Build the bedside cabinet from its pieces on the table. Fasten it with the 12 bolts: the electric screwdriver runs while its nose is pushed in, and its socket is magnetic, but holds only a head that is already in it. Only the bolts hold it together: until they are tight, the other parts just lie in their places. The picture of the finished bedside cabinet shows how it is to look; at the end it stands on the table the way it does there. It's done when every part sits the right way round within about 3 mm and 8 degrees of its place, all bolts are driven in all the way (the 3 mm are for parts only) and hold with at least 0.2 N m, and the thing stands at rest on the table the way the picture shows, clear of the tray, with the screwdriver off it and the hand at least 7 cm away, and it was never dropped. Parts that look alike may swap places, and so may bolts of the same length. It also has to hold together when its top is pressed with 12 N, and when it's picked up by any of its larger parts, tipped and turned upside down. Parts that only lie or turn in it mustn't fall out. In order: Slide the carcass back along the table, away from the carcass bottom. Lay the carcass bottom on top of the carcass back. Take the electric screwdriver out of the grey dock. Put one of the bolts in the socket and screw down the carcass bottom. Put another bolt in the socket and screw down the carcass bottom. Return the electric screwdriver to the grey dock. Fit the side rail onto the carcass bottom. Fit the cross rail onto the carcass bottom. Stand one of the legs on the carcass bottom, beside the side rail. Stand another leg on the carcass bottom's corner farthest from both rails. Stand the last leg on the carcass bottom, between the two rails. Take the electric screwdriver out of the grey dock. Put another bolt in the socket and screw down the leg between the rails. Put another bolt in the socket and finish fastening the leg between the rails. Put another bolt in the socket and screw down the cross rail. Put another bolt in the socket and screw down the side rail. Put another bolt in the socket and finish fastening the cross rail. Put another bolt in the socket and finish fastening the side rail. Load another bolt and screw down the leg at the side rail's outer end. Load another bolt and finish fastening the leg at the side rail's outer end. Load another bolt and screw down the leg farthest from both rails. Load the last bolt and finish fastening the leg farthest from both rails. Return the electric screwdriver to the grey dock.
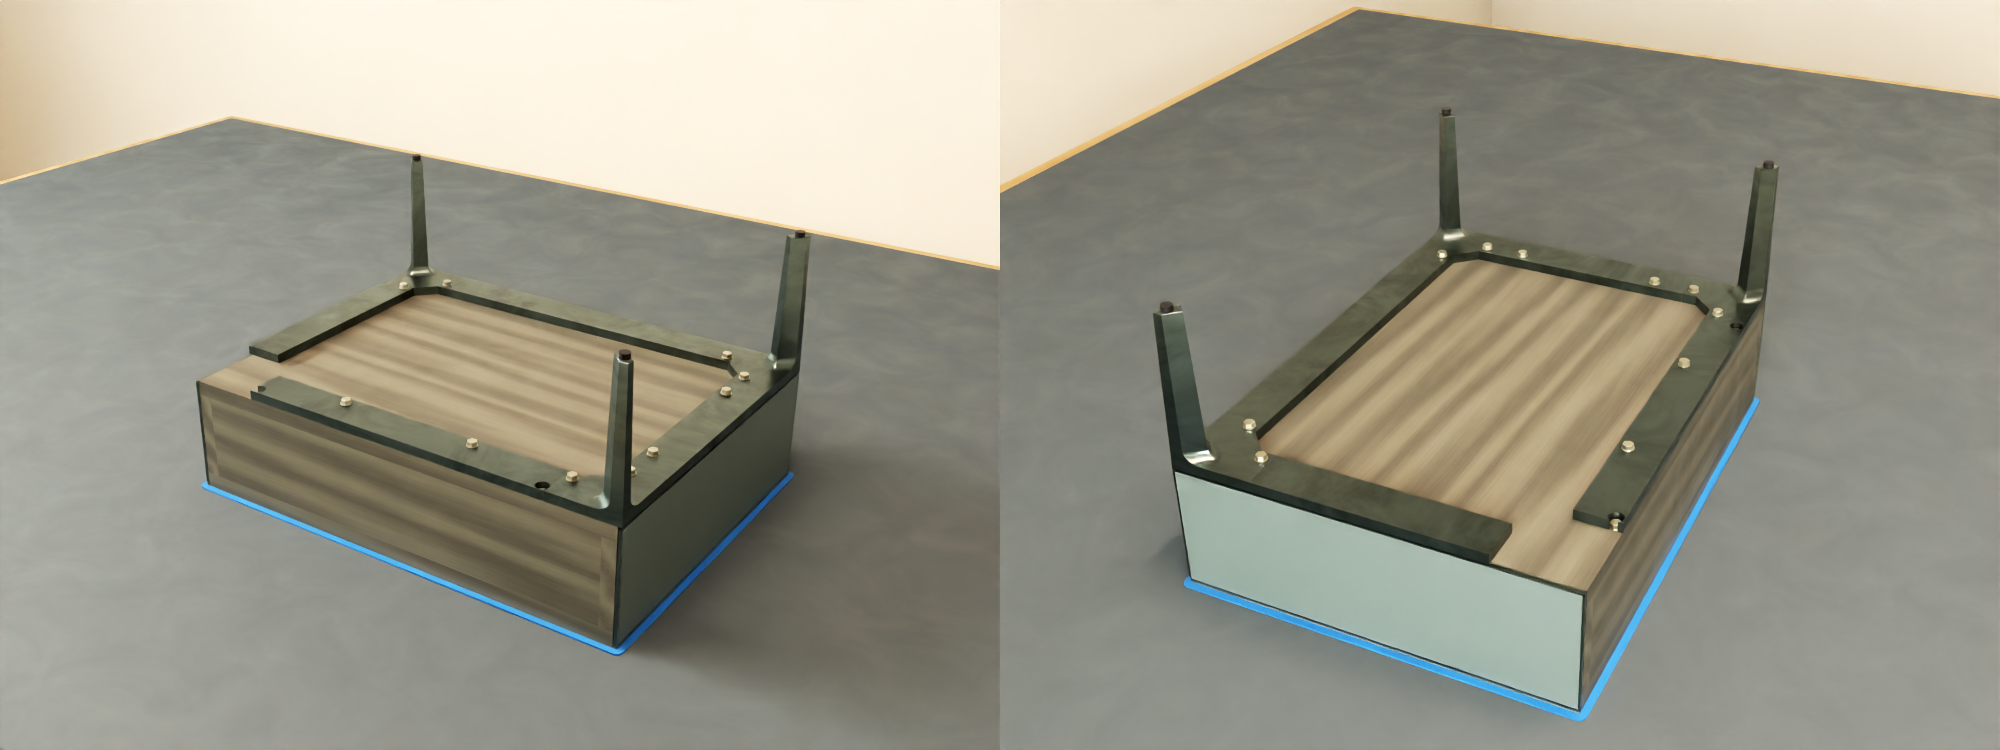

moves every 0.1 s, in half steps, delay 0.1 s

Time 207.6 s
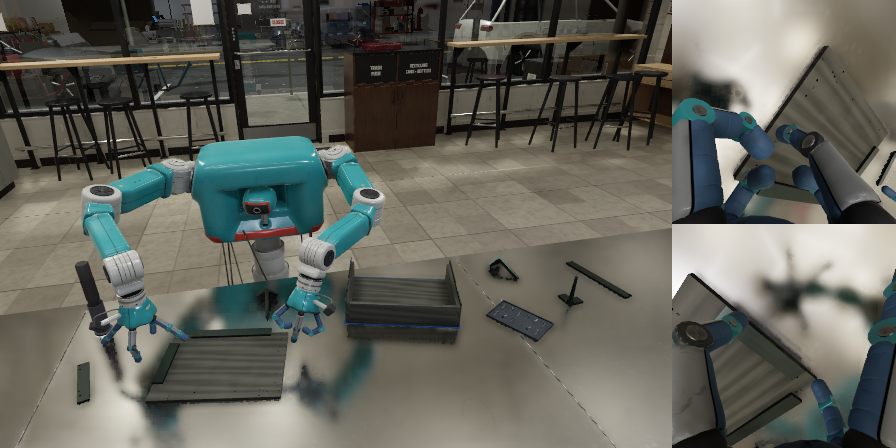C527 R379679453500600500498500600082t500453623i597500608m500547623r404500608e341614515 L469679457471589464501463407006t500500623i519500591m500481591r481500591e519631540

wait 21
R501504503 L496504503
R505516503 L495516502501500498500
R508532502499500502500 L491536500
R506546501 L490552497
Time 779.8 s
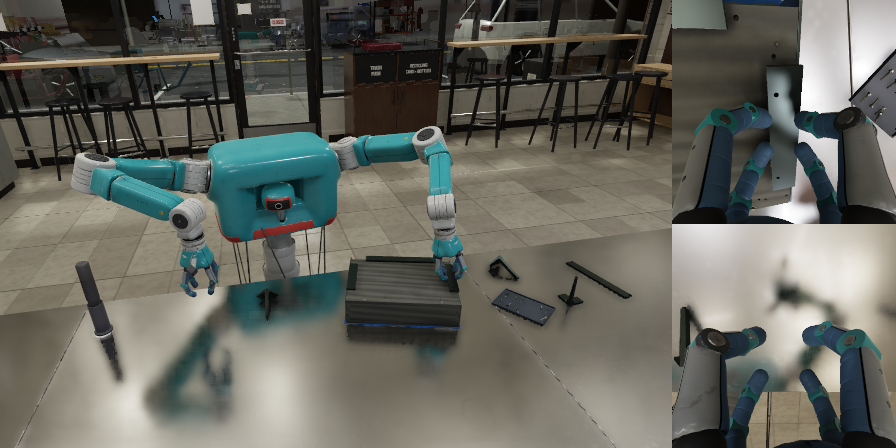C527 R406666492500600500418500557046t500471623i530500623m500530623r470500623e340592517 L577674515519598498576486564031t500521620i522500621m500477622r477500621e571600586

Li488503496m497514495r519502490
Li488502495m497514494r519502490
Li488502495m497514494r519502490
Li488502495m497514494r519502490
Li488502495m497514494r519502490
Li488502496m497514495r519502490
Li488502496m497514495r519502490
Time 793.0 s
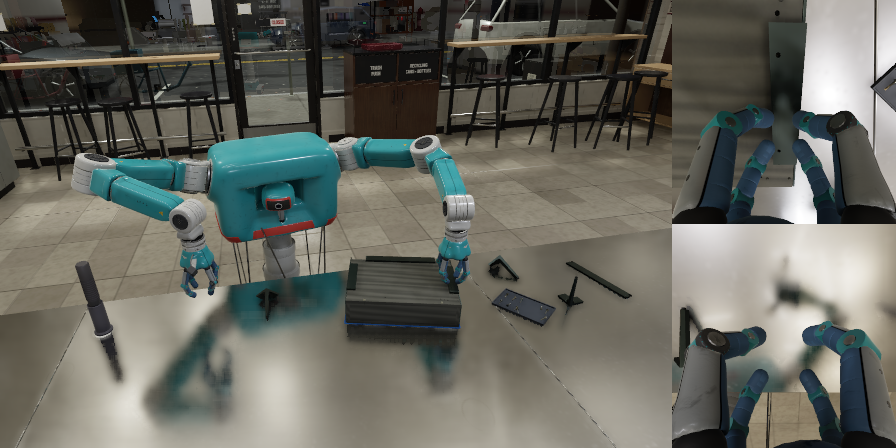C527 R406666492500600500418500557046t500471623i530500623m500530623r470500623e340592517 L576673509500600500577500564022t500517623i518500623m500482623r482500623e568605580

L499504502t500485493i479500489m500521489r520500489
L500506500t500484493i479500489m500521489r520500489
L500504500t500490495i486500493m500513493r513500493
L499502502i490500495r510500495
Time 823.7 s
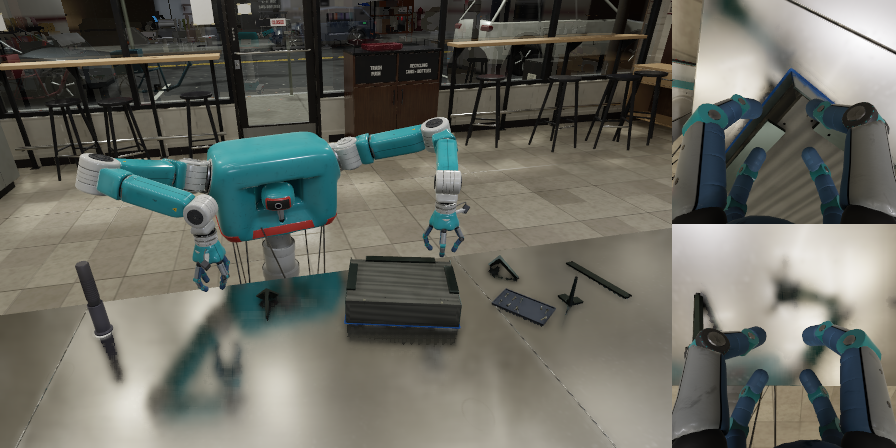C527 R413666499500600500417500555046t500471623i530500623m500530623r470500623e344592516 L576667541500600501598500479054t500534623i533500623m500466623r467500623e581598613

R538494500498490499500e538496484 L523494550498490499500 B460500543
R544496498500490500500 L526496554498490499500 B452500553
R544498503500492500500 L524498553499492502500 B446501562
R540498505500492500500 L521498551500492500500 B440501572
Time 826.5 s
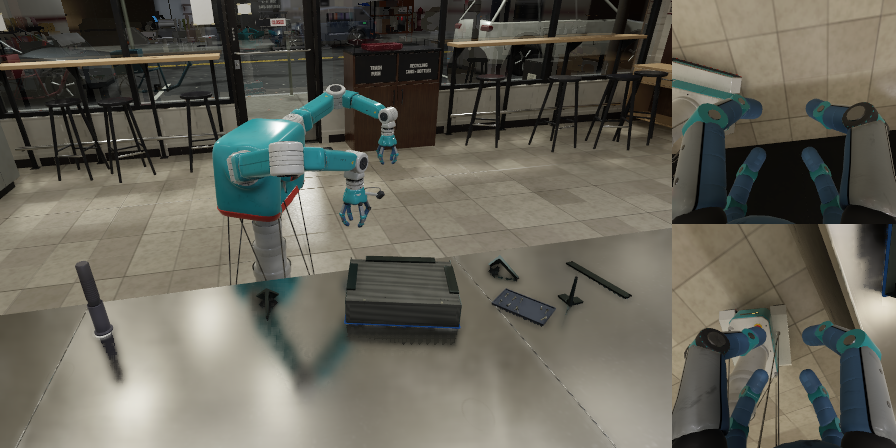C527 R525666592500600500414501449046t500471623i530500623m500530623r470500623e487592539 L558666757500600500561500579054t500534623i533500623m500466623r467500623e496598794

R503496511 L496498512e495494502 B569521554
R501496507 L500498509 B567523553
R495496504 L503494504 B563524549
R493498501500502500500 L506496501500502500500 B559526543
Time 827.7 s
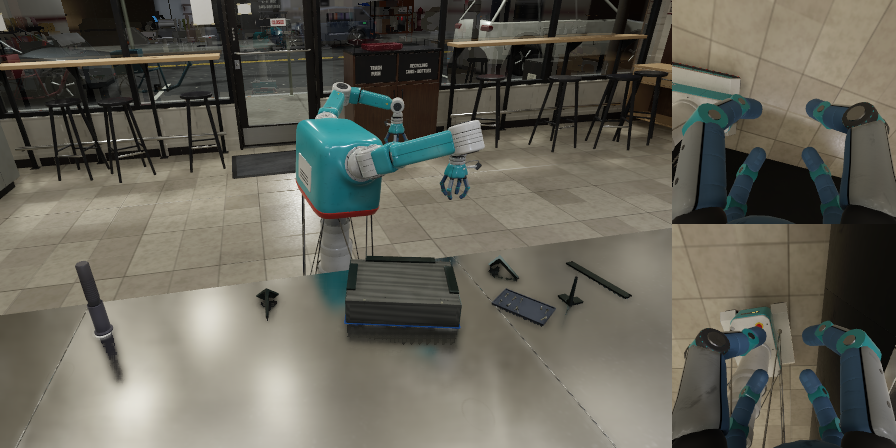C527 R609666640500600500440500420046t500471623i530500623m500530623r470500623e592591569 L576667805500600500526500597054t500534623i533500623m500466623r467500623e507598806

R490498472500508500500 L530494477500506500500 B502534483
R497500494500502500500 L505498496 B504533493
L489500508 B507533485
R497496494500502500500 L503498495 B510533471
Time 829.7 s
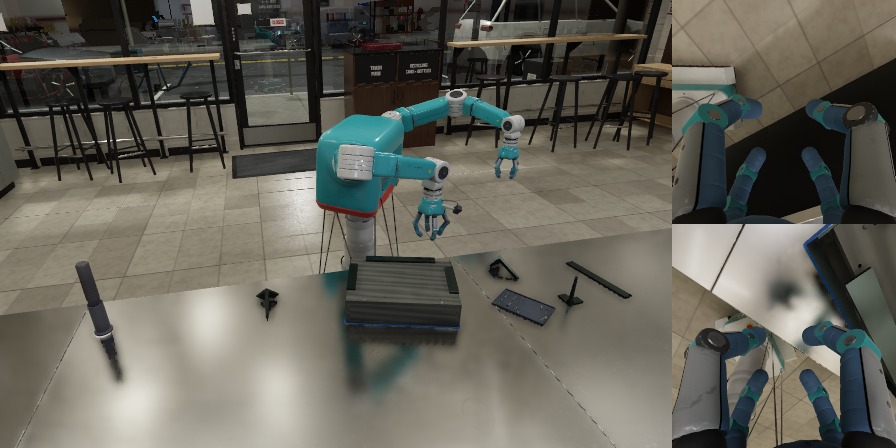C527 R569666560501600500400501499046t500471623i530500623m500530623r470500623e505593528 L679666687500600500593500538054t500534623i533500623m500466623r467500623e636601744

R506498492500494500500e506494501 L490496511500494500500 B525490417
R517496493500492500500 L492496523500494500500 B525487427
R525496495500492500500 L497498537500492500500 B525484439
R527496496500492500500 L498500538500490500500 B525482442
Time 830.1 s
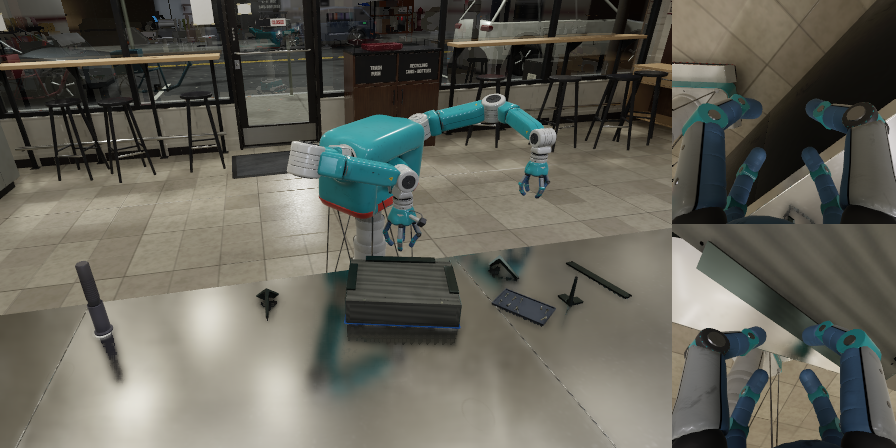C527 R543666544500600500404500528046t500471623i530500623m500530623r470500623e471592538 L686666633500600500600500508054t500534623i533500623m500466623r467500623e668599697

R518498491500494500500 L498498521 B524479442
R503498490 L495496509500498500500 B523477443
R497496494500498500500 L493496505500498500500 B523475446
R498496495 L493496505 B522472450
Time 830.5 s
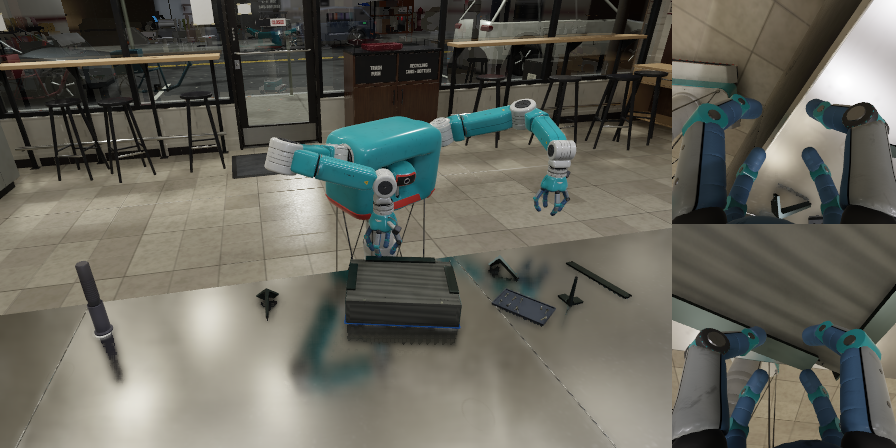C527 R525666536500600500412500547046t500471623i530500623m500530623r470500623e454592547 L683666594500600500599500489054t500534623i533500623m500466623r467500623e682598661

R501498494500498500500 L497498505500498500500 B520470452
R499498493500498500500 L496496507500496500500 B518468455
R499498493500496500500 L495496509 B517465459
R502498492500496500500 L499496511500496500500 B515463464
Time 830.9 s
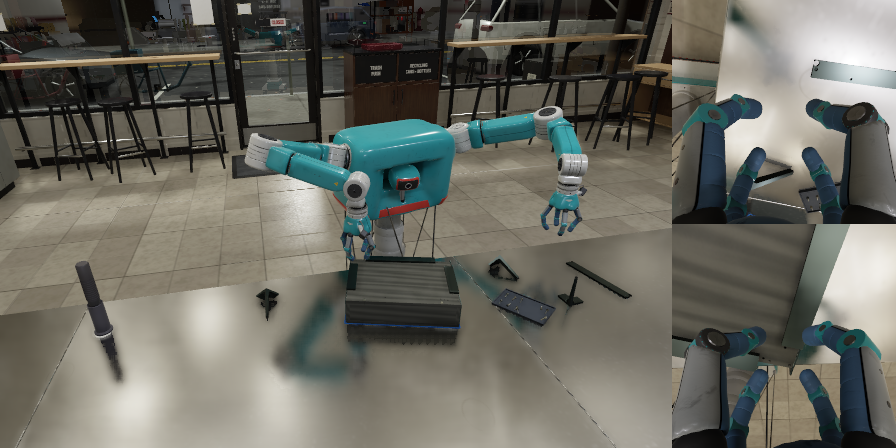C527 R509666532500600500421500561046t500471623i530500623m500530623r470500623e443593556 L675666563500600501596500472054t500534623i533500623m500466623r467500623e686598633

R505496491500496500500 L502498513 B514461468
R505496494 L503496515498496499500 B512459473
R506498492500496500500 L503498515500496500500 B510457477
R507496490500496500500 L505496516500496500500 B508456483
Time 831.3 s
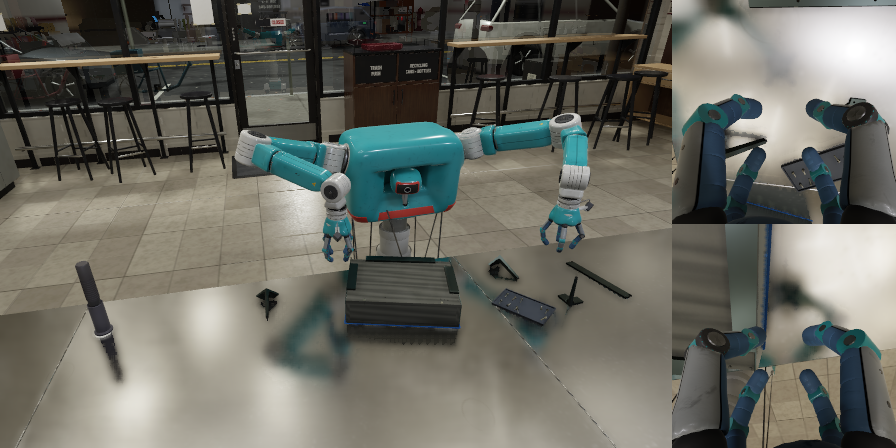C527 R496666531500600500430500571046t500471623i530500623m500530623r470500623e434593566 L663666538500600500591500459054t500534623i533500623m500466623r467500623e687597605

R510496489500496500500 L509496518500496500500 B507454489
R512496490500494500500 L512496520500494500500 B505453495
R512496490497494501500 L514496521500494500500 B504452500
R513494493497496501500 L513496523500496500500 B503451503
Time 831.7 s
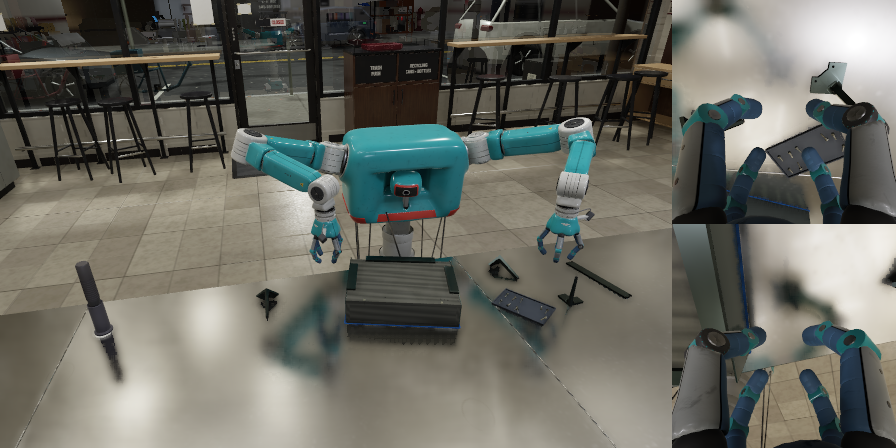C527 R489666529500600500434500575046t500471623i530500623m500530623r470500623e431593571 L657666526500600501589500454054t500534623i533500623m500466623r467500623e688597590

R510496494500496500500 L509496518500496500500 B502450506
R507498495 L509498514
R499496502 L501498503
R487496511500504500500 L488496489500504500500
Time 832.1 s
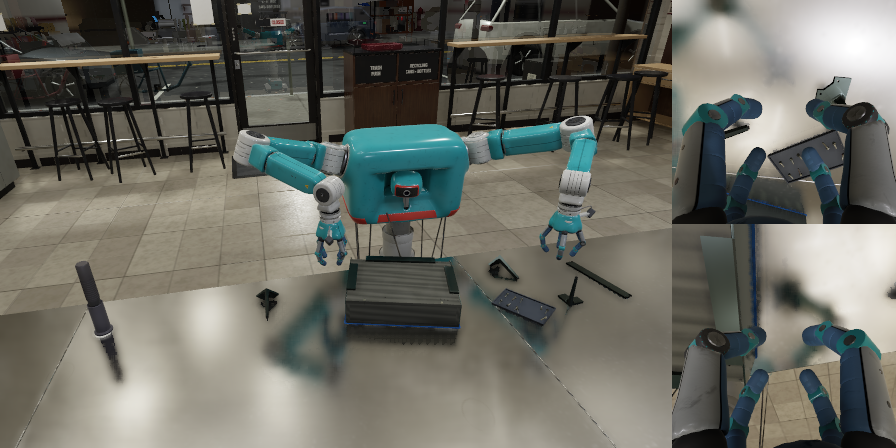C527 R493666526500600500431500572046t500471623i530500623m500530623r470500623e434593566 L661666532500600501591500459054t500534623i533500623m500466623r467500623e690597596

R482498513 L481496484500506500500
R489500508500502500500
R504498500 L505498507500498500500
R513496493500498500500 L513496514500496500500
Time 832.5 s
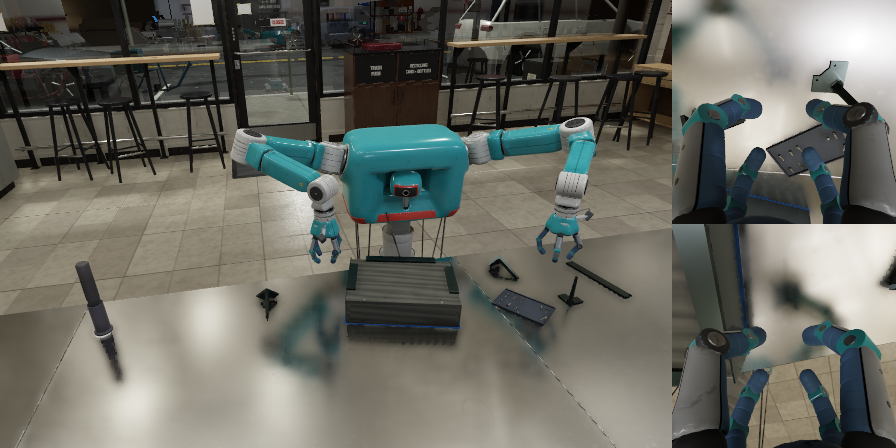C527 R488666529500600500434500575046t500471623i530500623m500530623r470500623e431593571 L656666527500600501589500454054t500534623i533500623m500466623r467500623e688597591

R511496492500496500500 L510498512
L505498507500498500500
R502498501
L498496504 B500500499
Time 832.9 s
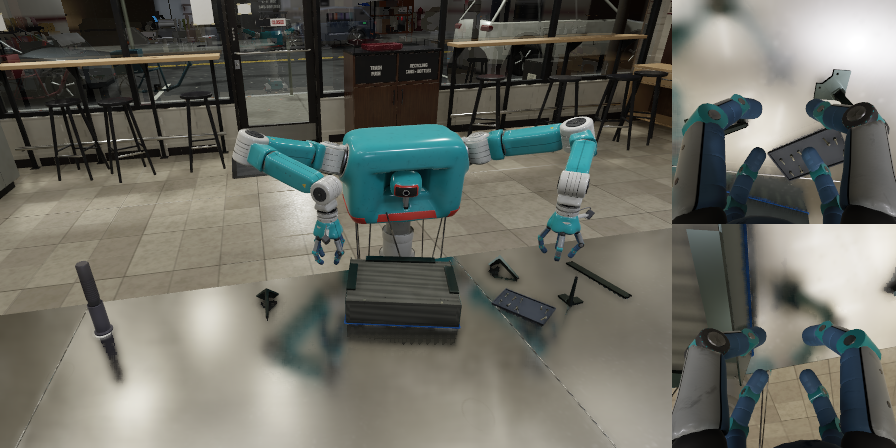C527 R491666527500600500433500574046t500471623i530500623m500530623r470500623e433593569 L659666529500600501590500456054t500534623i533500623m500466623r467500623e689597593

R498496504 L496498500500502500500
hold
R507498495500498500500 L509498505500498500500
R509498496 L511498508
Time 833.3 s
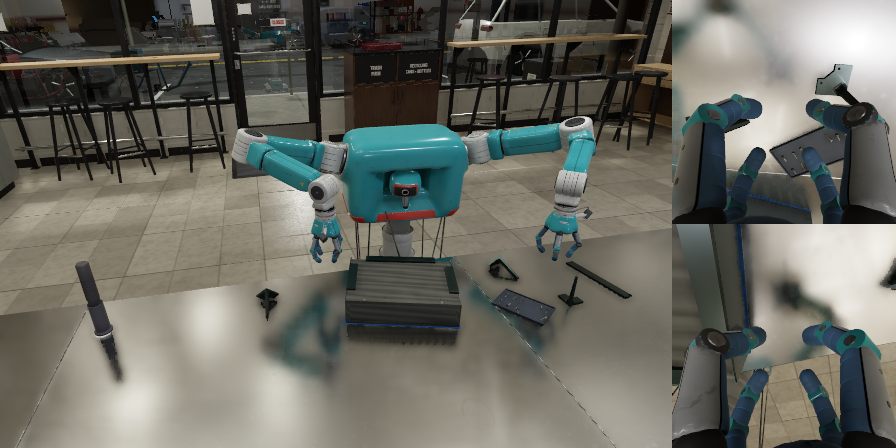C527 R490666528500600500433500574046t500471623i530500623m500530623r470500623e433593569 L658666529500600501589500455054t500534623i534500623m500466623r467500623e689597593

L502496505
R495498504 L494496499
R495498502 L496498495
hold
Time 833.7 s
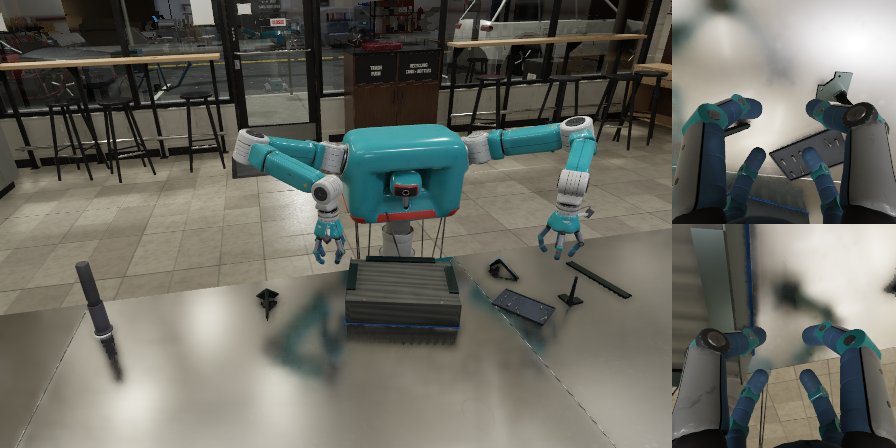C527 R491666528500600500432500574046t500471623i530500623m500530623r470500623e433593569 L659666530500600501590500456054t500534623i534500623m500466623r467500623e689597593

R497496505500502500500 L497496501
hold
hold
hold
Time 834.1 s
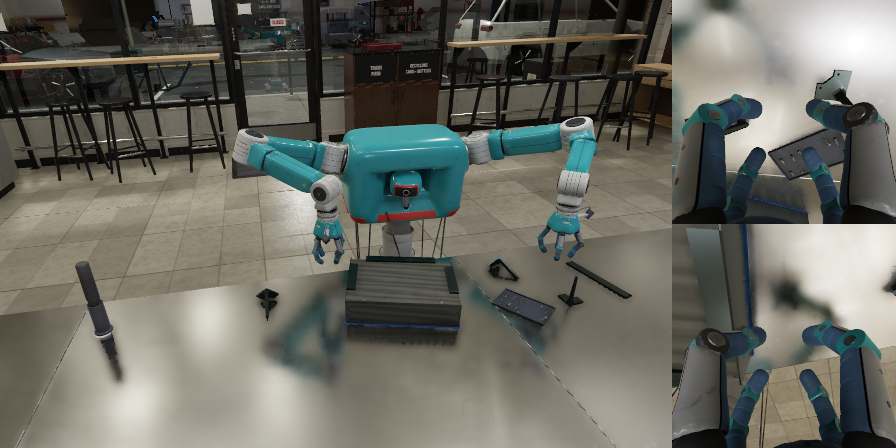C527 R490666528500600500433500574046t500471623i530500623m500530623r470500623e433593569 L658666529500600501590500456054t500534623i534500623m500466623r467500623e689597593

hold
hold
hold
hold
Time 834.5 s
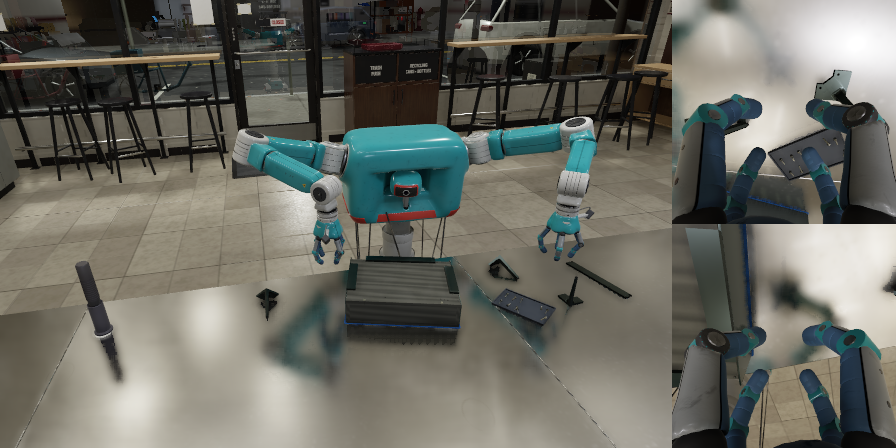C527 R490666528500600500433500574046t500471623i530500623m500530623r470500623e433593569 L658666529500600501590500456054t500534623i534500623m500466623r467500623e689597593

hold
hold
hold
hold
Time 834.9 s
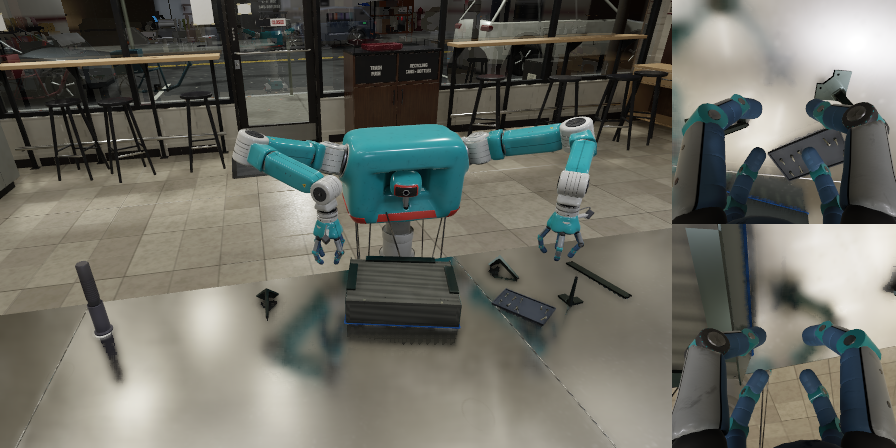C527 R490666528500600500433500574046t500471623i530500623m500530623r470500623e433593569 L658666529500600501590500456054t500534623i534500623m500466623r467500623e689597593

hold
hold
hold
hold
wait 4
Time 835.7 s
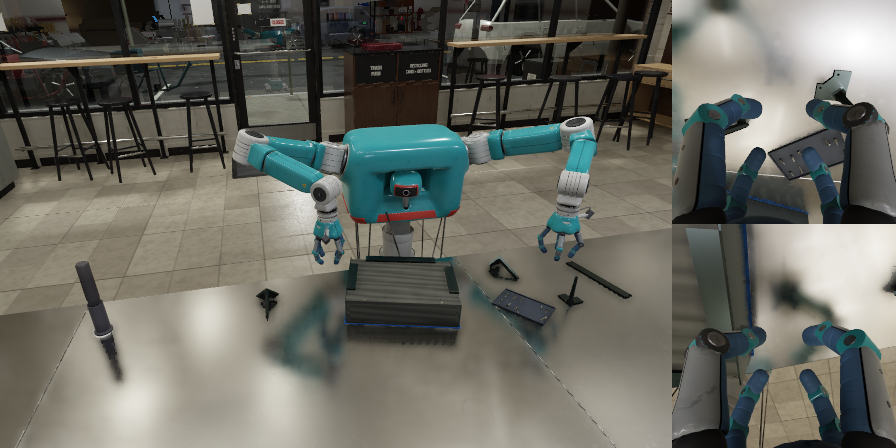C527 R490666528500600500433500574046t500471623i530500623m500530623r470500623e433593569 L658666529500600501590500456054t500534623i534500623m500466623r467500623e689597593

hold
hold
hold
hold
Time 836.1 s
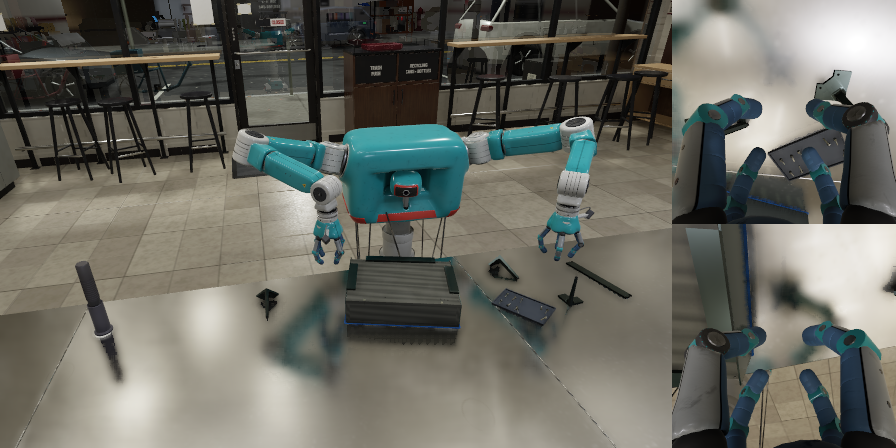C527 R490666528500600500433500574046t500471623i530500623m500530623r470500623e433593569 L658666529500600501590500456054t500534623i534500623m500466623r467500623e689597593

hold
hold
hold
hold
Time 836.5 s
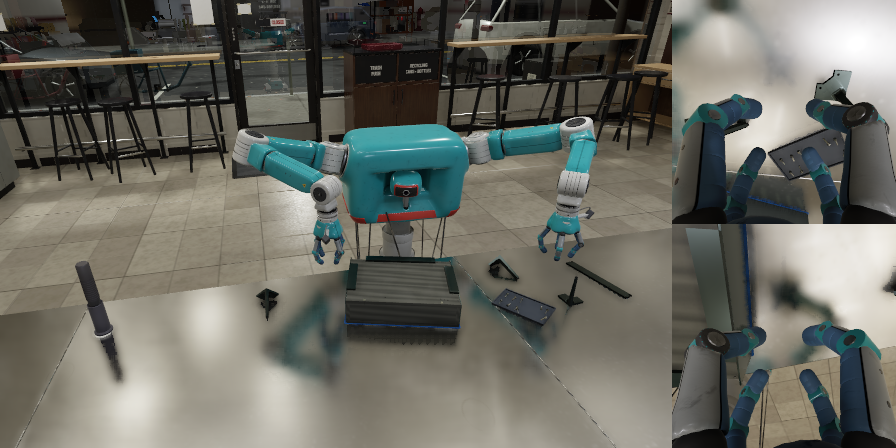C527 R490666528500600500433500574046t500471623i530500623m500530623r470500623e433593569 L658666529500600501590500456054t500534623i534500623m500466623r467500623e689597593

hold
hold
hold
hold
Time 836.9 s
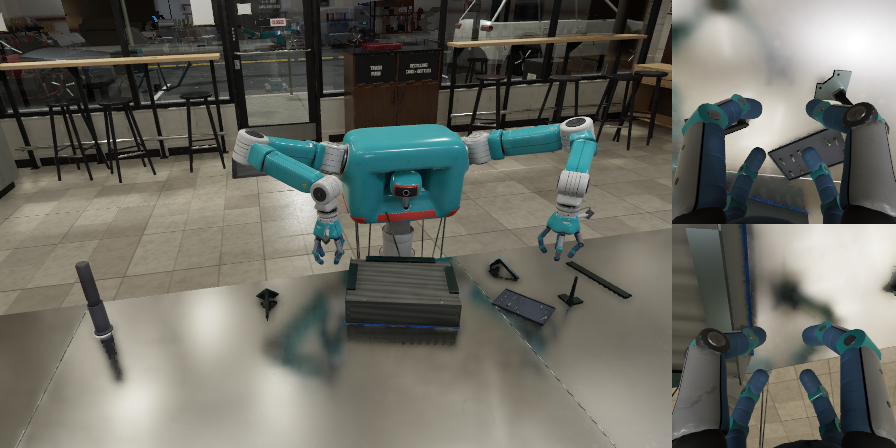C527 R490666528500600500433500574046t500471623i530500623m500530623r470500623e433593569 L658666529500600501590500456054t500534623i534500623m500466623r467500623e689597593

hold
hold
L505498503
L518500505
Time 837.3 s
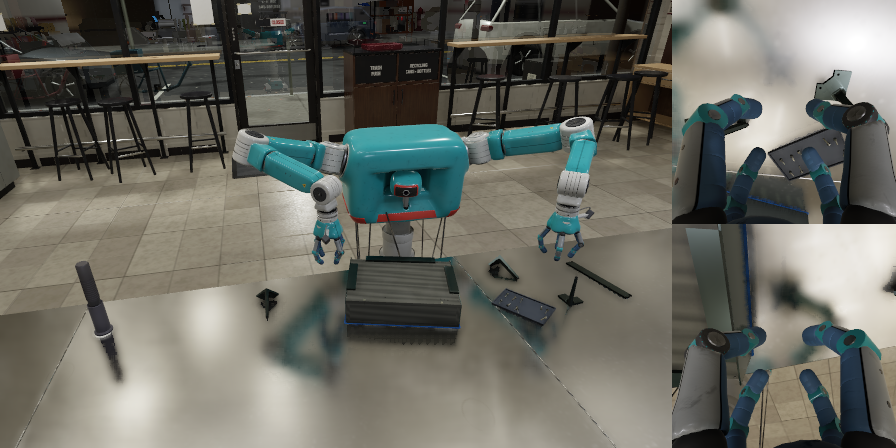C527 R490666528500600500433500574046t500471623i530500623m500530623r470500623e433593569 L658666529500600501590500456054t500534623i534500623m500466623r467500623e689597593

L534506509500498500500
L556516513
L575522516500496500500
L588524521498494499500
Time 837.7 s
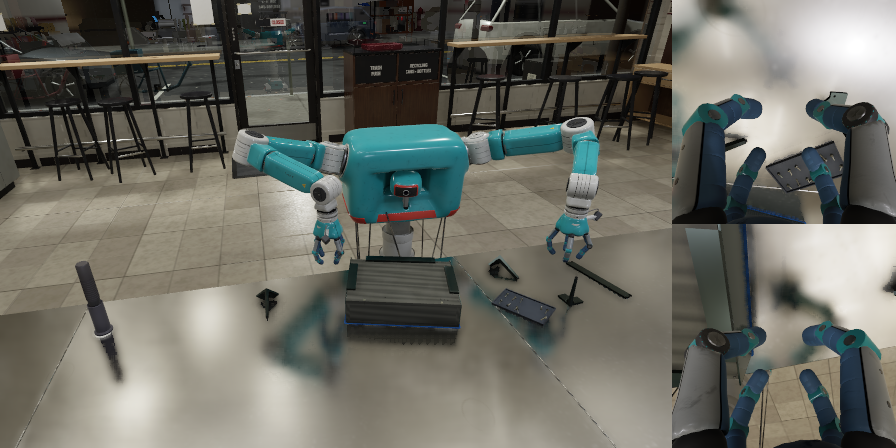C527 R490666528500600500433500574046t500471623i530500623m500530623r470500623e433593569 L668670531500600501590500457054t500534623i534500623m500466623r467500623e692598596

L590524522498494499500
L586520520500496500500
L571516515500496500500
L550514508
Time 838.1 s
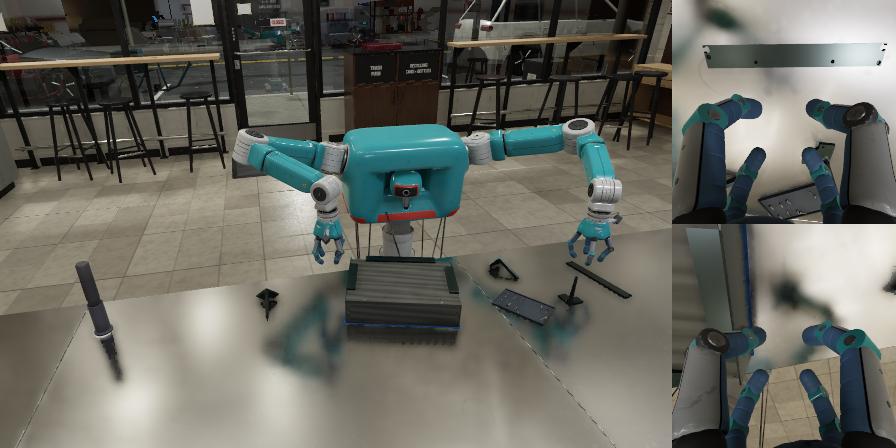C527 R490666528500600500433500574046t500471623i530500623m500530623r470500623e433593569 L689676536500600501592500461054t500534623i534500623m500466623r467500623e697602605

L529508506
L512500504
hold
hold
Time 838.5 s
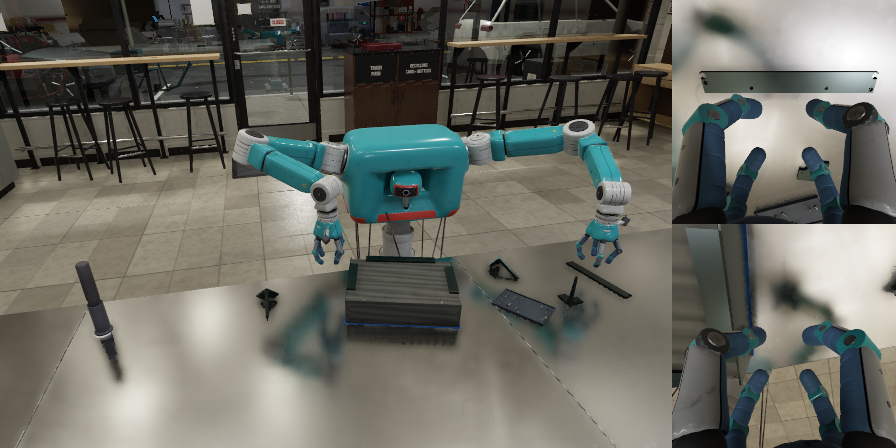C527 R490666528500600500433500574046t500471623i530500623m500530623r470500623e433593569 L693677536500600501592500461054t500534623i534500623m500466623r467500623e698603606

hold
hold
hold
hold
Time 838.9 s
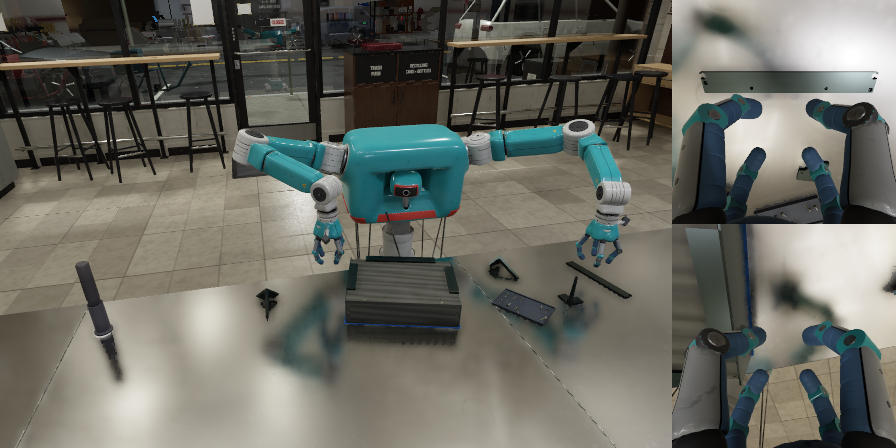C527 R490666528500600500433500574046t500471623i530500623m500530623r470500623e433593569 L693677536500600501592500461054t500534623i534500623m500466623r467500623e698603606

hold
hold
hold
hold
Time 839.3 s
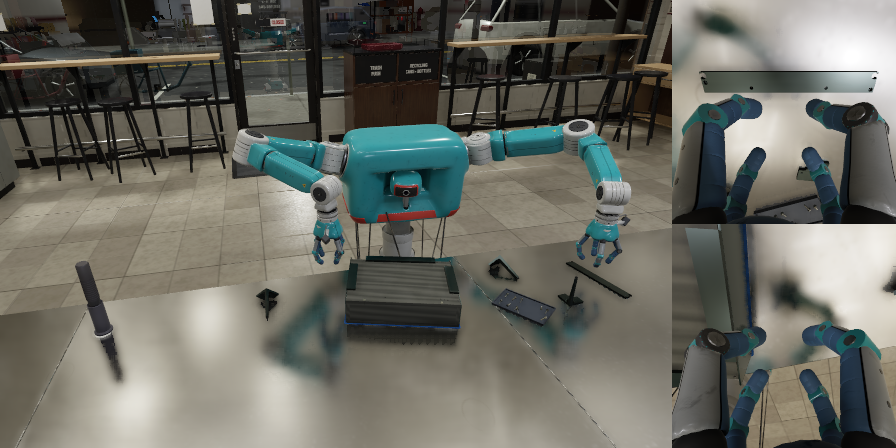C527 R490666528500600500433500574046t500471623i530500623m500530623r470500623e433593569 L692677536500600500592500461054t500534623i534500623m500466623r467500623e697603606

hold
hold
hold
hold
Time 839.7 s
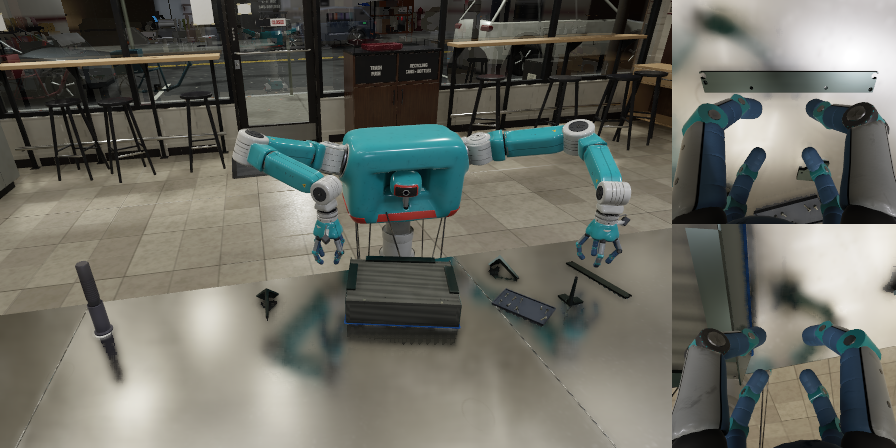C527 R490666528500600500433500574046t500471623i530500623m500530623r470500623e433593569 L692677536500600500592500461054t500534623i534500623m500466623r467500623e697603606

hold
hold
hold
hold
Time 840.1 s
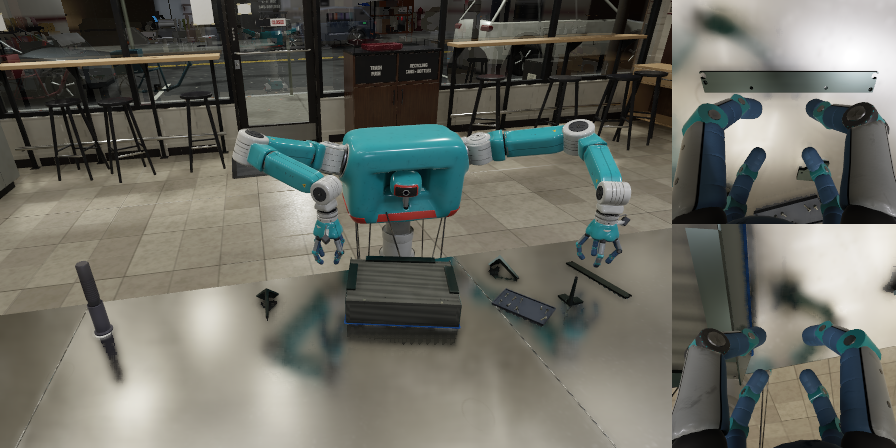C527 R490666528500600500433500574046t500471623i530500623m500530623r470500623e433593569 L692677536500600501592500461054t500534623i534500623m500466623r467500623e697603606

hold
hold
hold
hold
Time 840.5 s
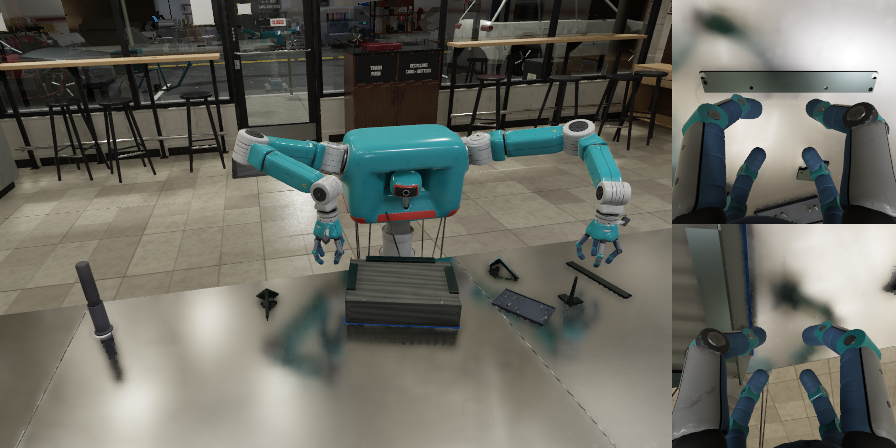C527 R490666528500600500433500574046t500471623i530500623m500530623r470500623e433593569 L692677536500600501592500461054t500534623i534500623m500466623r467500623e697603606

hold
hold
hold
hold
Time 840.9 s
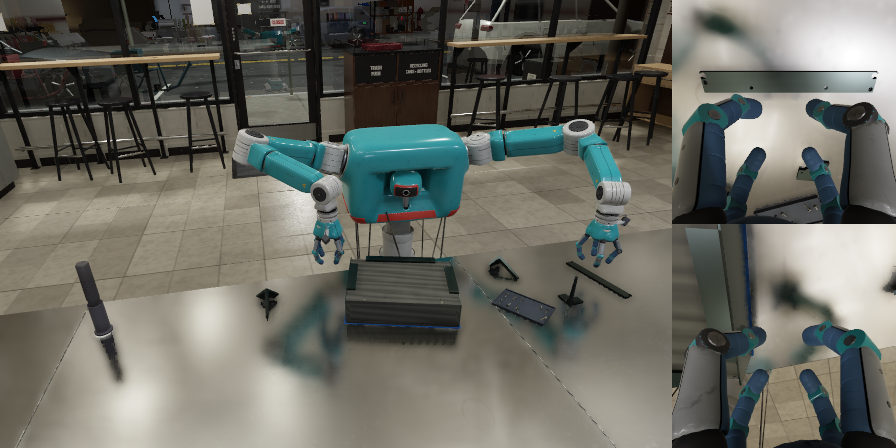C527 R490666528500600500433500574046t500471623i530500623m500530623r470500623e433593569 L692677536500600501592500461054t500534623i534500623m500466623r467500623e697603606

hold
hold
hold
hold
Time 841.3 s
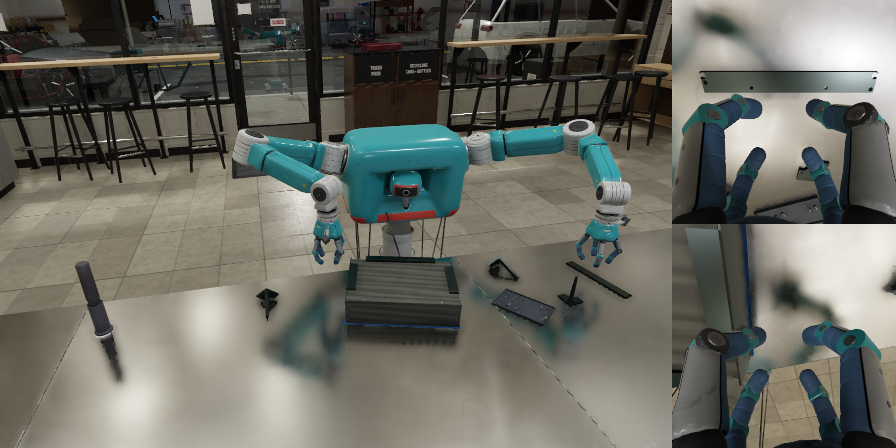C527 R490666528500600500433500574046t500471623i530500623m500530623r470500623e433593569 L692677536500600501592500461054t500534623i534500623m500466623r467500623e697603606

hold
hold
hold
hold
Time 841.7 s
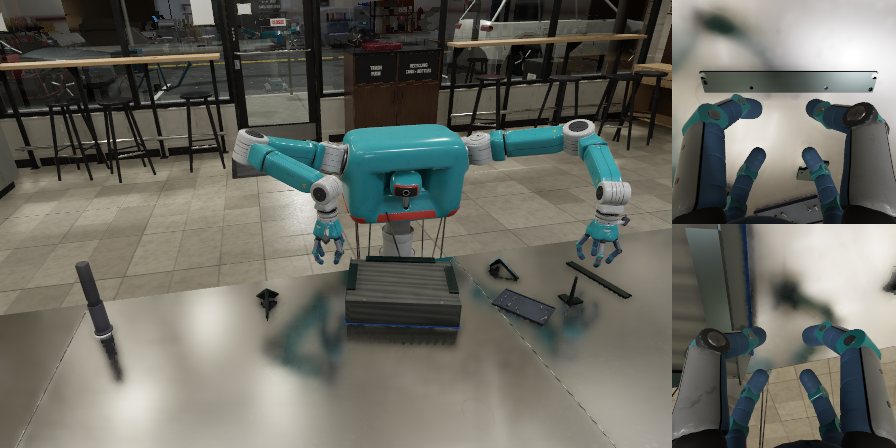C527 R490666528500600500433500574046t500471623i530500623m500530623r470500623e433593569 L692677536500600501592500461054t500534623i534500623m500466623r467500623e697603606

hold
hold
L502500501
L504506502
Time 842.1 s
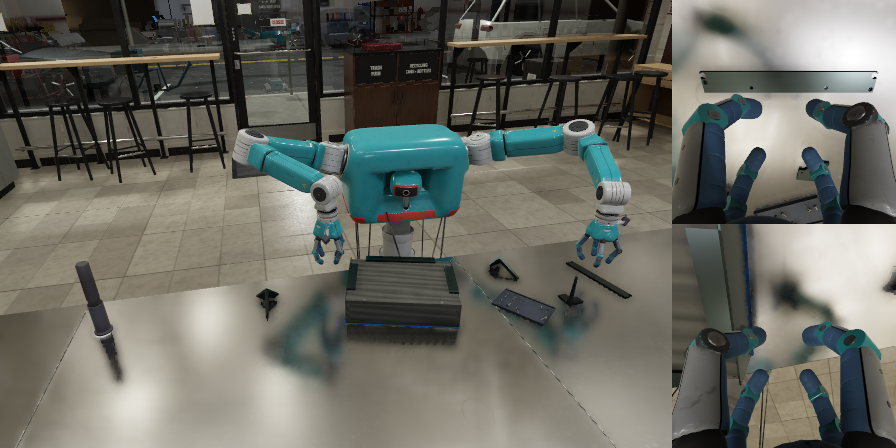C527 R490666528500600500433500574046t500471623i530500623m500530623r470500623e433593569 L693678536500600500592500461054t500534623i534500623m500466623r467500623e697603606

L507514504
L513526505
L517536507e500508496
L518544509
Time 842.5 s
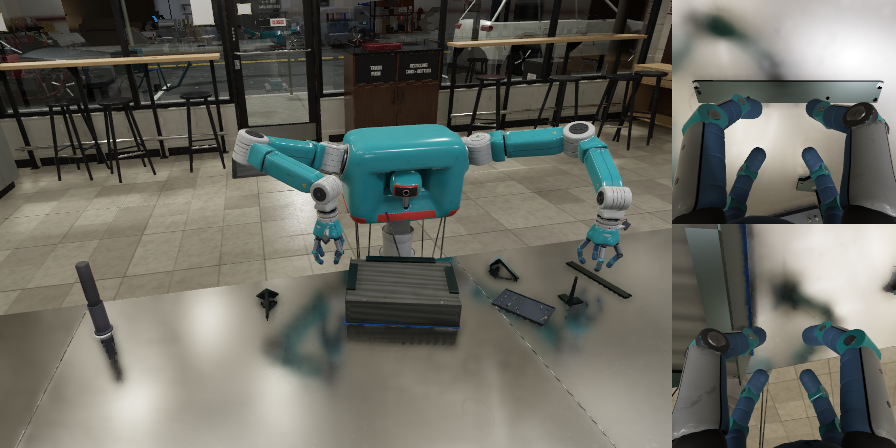C527 R490666528500600500433500574046t500471623i530500623m500530623r470500623e433593569 L695684537500600501592500461054t500534623i534500623m500466623r467500623e698605605

L516542508
L512536506
L506524505
L503516504
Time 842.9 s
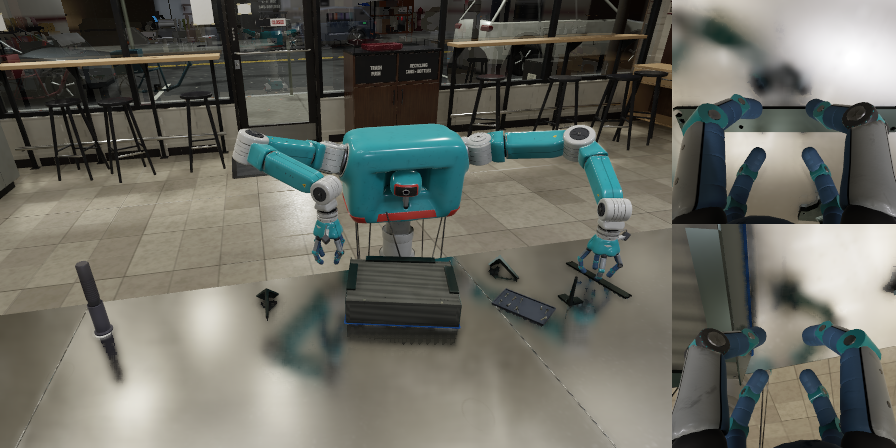C527 R490666528500600500433500574046t500471623i530500623m500530623r470500623e433593569 L698692538500600501592500461054t500534623i534500623m500466623r467500623e698608604

L501508503
L499502502
hold
hold
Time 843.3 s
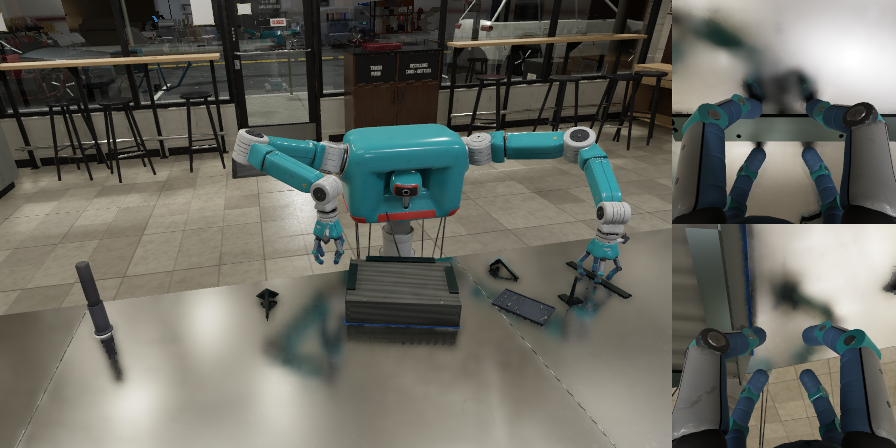C527 R490666528500600500433500574046t500471623i530500623m500530623r470500623e433593569 L698694538500600501592500461054t500534623i534500623m500466623r467500623e698609604

hold
hold
hold
hold
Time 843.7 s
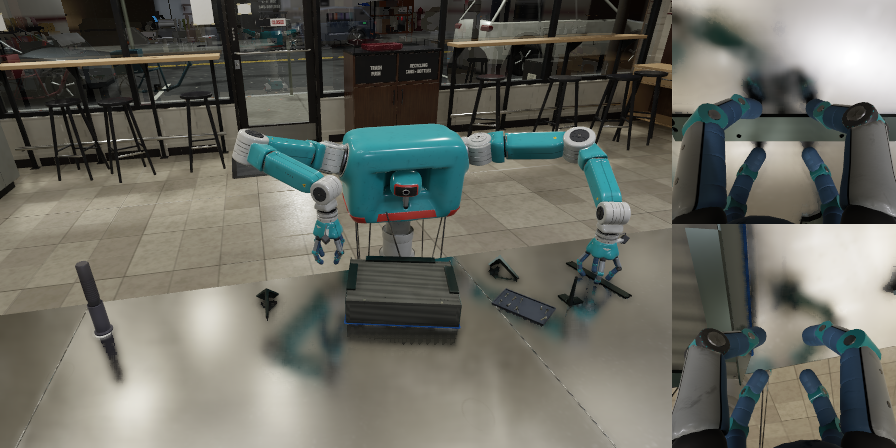C527 R490666528500600500433500574046t500471623i530500623m500530623r470500623e433593569 L698694538500600501592500461054t500534623i534500623m500466623r467500623e698609604

hold
hold
L501498503
L501500503
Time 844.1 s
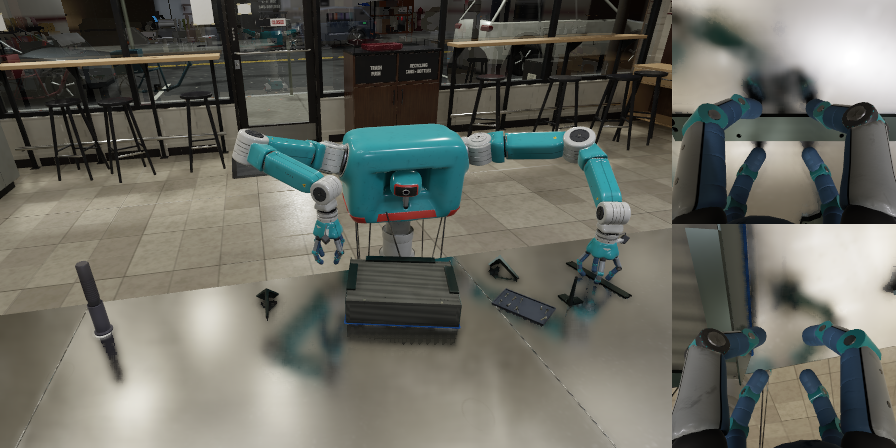C527 R490666528500600500433500574046t500471623i530500623m500530623r470500623e433593569 L698694538500600500592500461054t500534623i534500623m500466623r467500623e698609604

L500500500
L500500500
L499500502
hold
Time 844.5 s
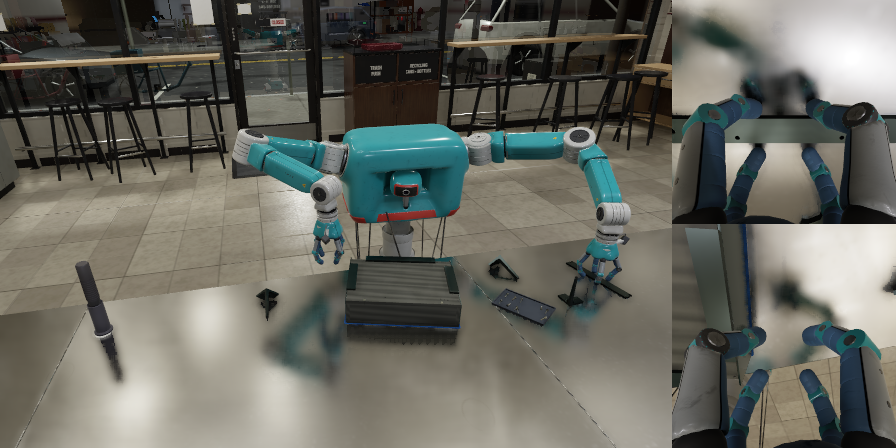C527 R490666528500600500433500574046t500471623i530500623m500530623r470500623e433593569 L698695538500600500592500461054t500534623i534500623m500466623r467500623e698609604

L501502503
Lr499500500
L499498502
L501498503500500500500
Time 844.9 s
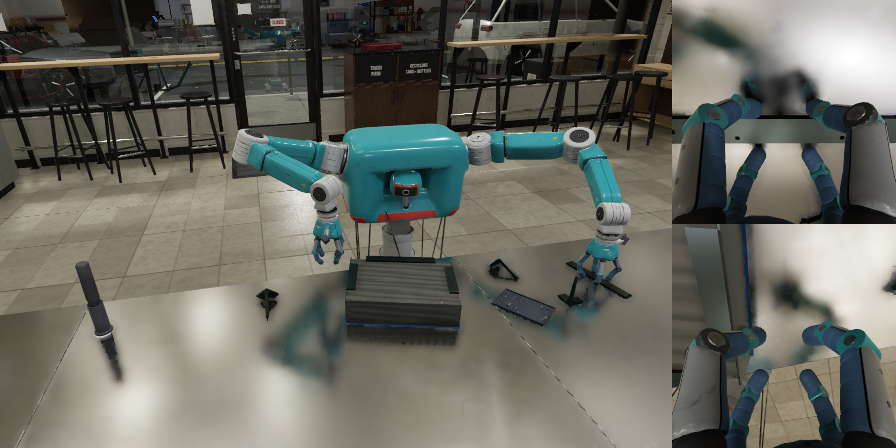C527 R490666528500600500433500574046t500471623i530500623m500530623r470500623e433593569 L698695538500600500592500461054t500534623i534500623m500467623r467500623e698609604

hold
hold
hold
hold
